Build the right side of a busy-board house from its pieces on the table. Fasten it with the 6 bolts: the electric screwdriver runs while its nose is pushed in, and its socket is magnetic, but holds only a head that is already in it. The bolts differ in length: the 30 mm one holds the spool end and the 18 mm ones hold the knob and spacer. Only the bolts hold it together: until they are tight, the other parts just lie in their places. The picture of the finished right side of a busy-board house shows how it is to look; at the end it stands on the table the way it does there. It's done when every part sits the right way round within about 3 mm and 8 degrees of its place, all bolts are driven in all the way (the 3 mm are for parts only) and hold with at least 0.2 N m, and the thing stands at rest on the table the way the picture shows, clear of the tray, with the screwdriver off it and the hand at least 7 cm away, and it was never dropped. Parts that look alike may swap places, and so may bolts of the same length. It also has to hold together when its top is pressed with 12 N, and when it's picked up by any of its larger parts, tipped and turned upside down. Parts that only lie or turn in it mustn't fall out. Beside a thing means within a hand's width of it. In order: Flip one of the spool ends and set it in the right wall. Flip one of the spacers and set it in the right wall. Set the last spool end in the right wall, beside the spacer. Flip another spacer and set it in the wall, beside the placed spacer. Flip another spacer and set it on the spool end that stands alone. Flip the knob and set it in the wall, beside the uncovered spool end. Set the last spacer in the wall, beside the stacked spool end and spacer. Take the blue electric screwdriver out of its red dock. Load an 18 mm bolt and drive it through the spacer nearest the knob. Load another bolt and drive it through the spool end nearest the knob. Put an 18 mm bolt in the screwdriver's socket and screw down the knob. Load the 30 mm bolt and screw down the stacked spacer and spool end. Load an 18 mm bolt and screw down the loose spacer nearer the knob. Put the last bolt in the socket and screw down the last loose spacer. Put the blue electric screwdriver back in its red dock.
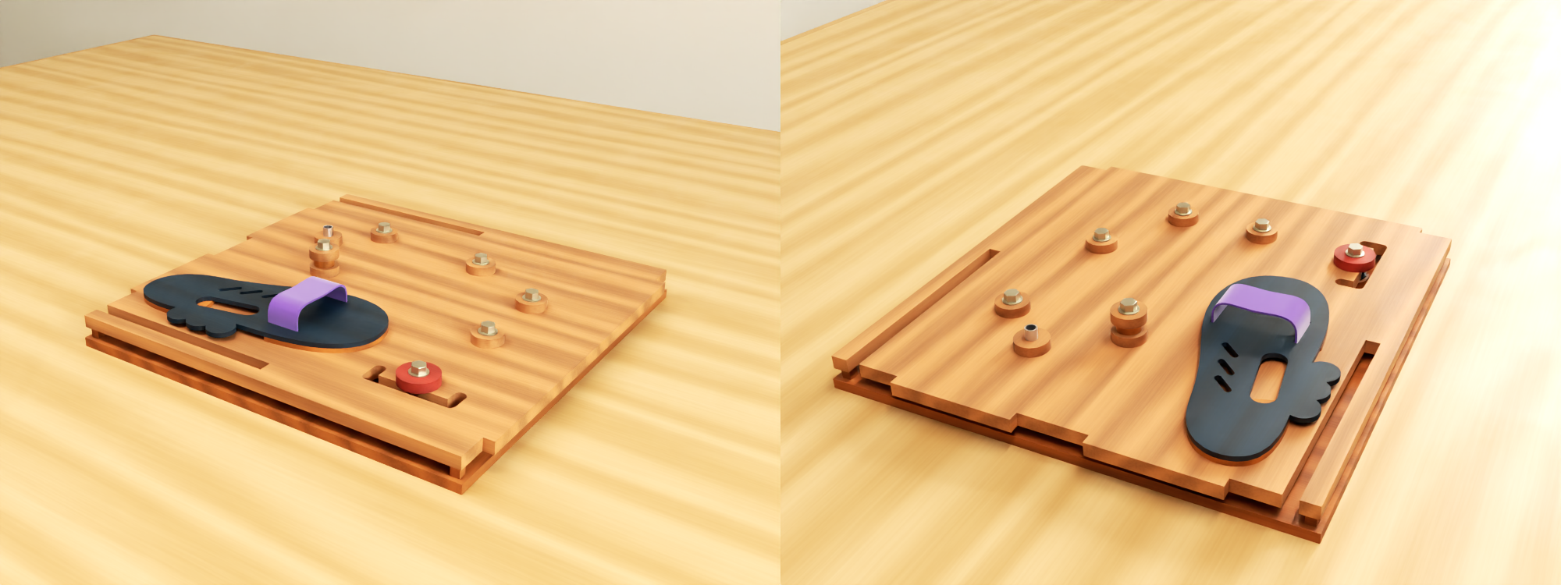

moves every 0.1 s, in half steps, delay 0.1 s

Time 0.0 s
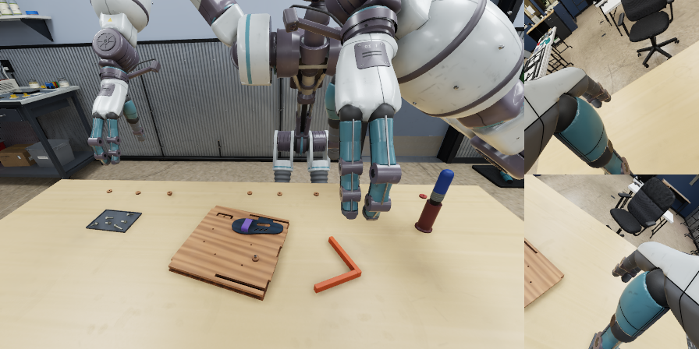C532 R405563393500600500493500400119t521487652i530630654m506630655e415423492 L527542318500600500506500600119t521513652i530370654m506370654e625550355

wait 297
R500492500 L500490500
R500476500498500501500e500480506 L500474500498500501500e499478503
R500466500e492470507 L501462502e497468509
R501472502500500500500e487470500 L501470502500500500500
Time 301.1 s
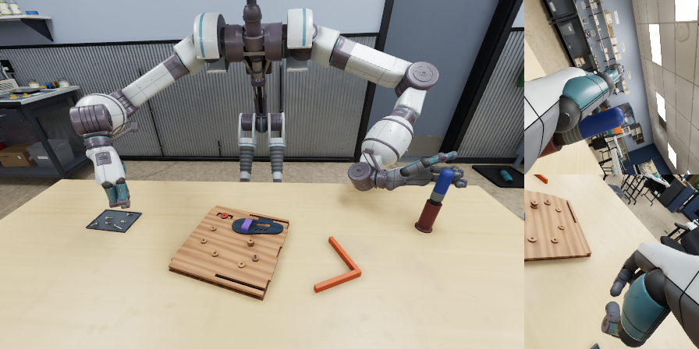C532 R395604383499600500543501410002t524542634i527574636m509554593e337565508 L621592379518469407402499482000t583382598i533400629m507395637e645549489

L490500469
L492502476
L493500482
L495500490
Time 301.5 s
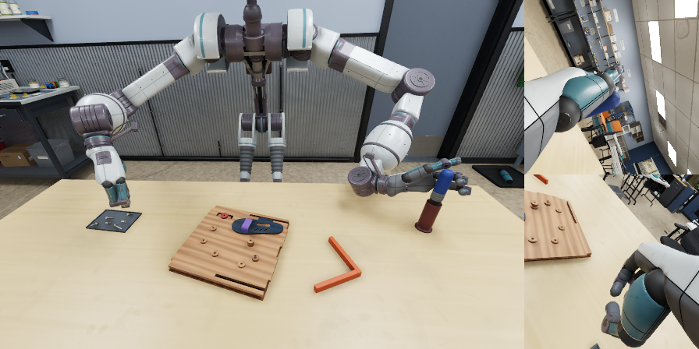C532 R395604383499600500543501410002t524542634i527574636m509554593e337565508 L619592373517469406402499482000t583382598i533400629m507395637e643552487

hold
hold
Li500506498m500507497
Li500516492m500517491
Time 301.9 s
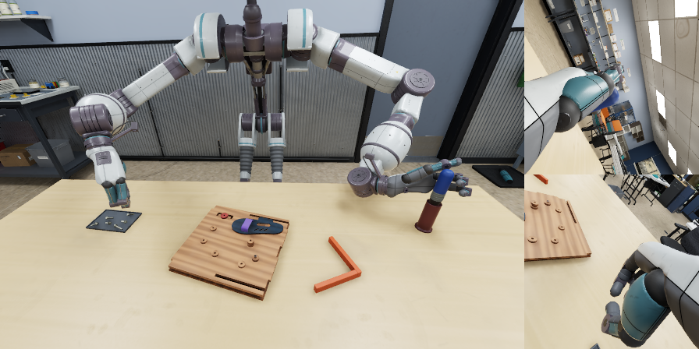C532 R395604383499600500543501410002t524542634i527574636m509554593e337565508 L619592373517469406402499482000t583382598i533401629m507397637e642552487

Li499516491m500517490
Li499514490m500516489
Li500499501m500513488
Lm501512487
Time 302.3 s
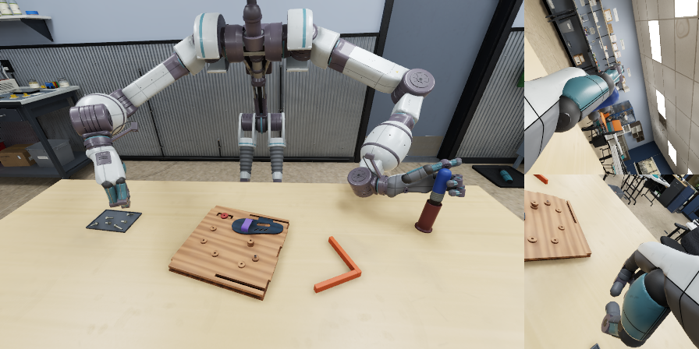C532 R395604383499600500543501410002t524542634i527574636m509554593e337565508 L619592373517469406402500482000t583382598i532418619m507420621e642552487

Lm501510487
Lm500508486
Lm499508486
L502500500i500503498m500501499
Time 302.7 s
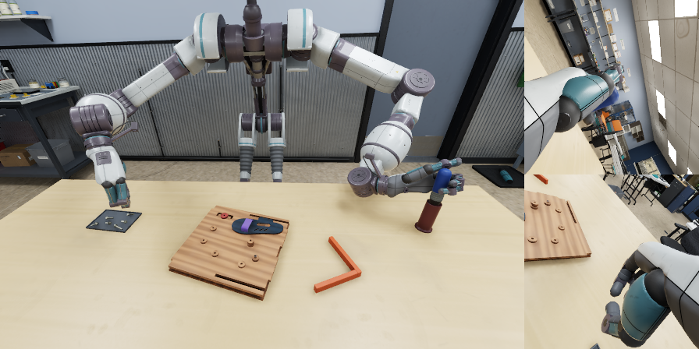C532 R395604383499600500543501410002t524542634i527574636m509554593e337565508 L620592373517469406402500482000t583382598i533413623m507432605e643552487

L502502500t499499500i500505497m500501498
L502502500i500506496m500501497
L506500498i499507495
L506502498i499507494m500502494
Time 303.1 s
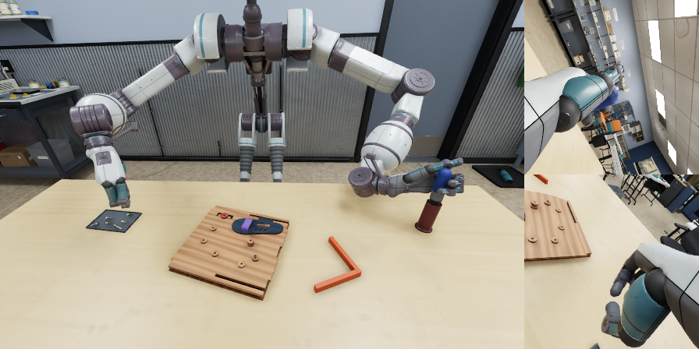C532 R395604383499600500543501410002t524542634i527574636m509554593e337565508 L620592372517469406402500482000t583382598i532420618m507433604e643552487

L506502498t501500500i500507494m500502494
L506502498i500505494m500502494
L506502500i500505495m500502494
L506502500i500505495m500502494
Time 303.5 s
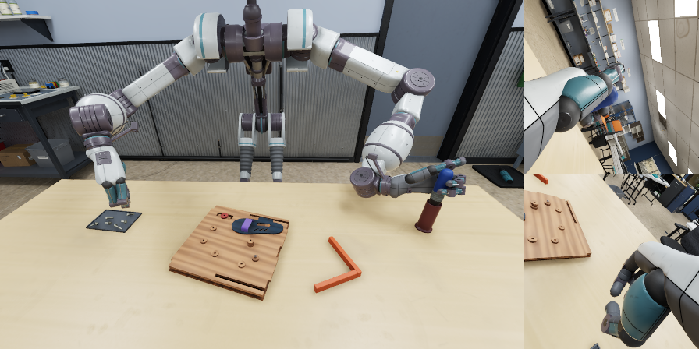C532 R395604383499600500543501410002t524542634i527574636m509554593e337565508 L621592372517469406402500482000t585382598i532427613m507437600e643551487

Li500504495m500502494
Li500504495m500502494
Li500504495m500502494
L500504504t498500501i500504495
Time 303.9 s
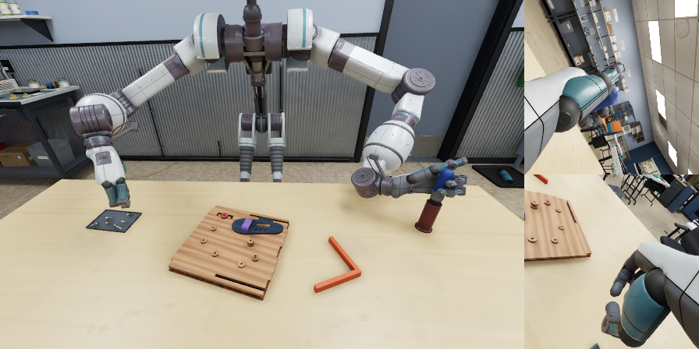C532 R395604383499600500543501410002t524542634i527574636m509554593e337565508 L622591371517469406402500482000t585382598i533430610m507441597e643551487

Li499504495m500501494
Li499504495m500501494
Li499503495m500501494
Li499504494m500501494
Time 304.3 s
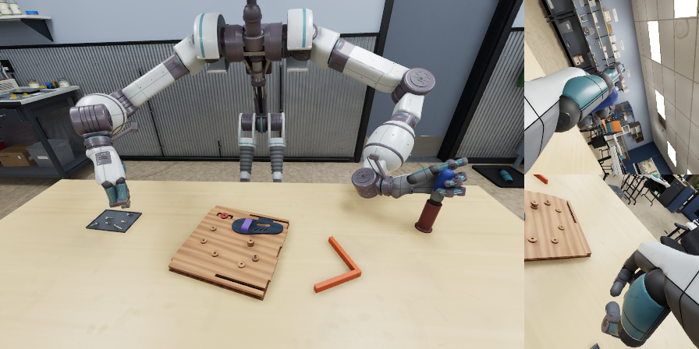C532 R395604383499600500543501410002t524542634i527574636m509554593e337565508 L622591371517469407402500482000t584382597i532434608m507442595e643551487

Lm500501494
Li500504494m500501494
Lm500501494
Li500503494m500501494
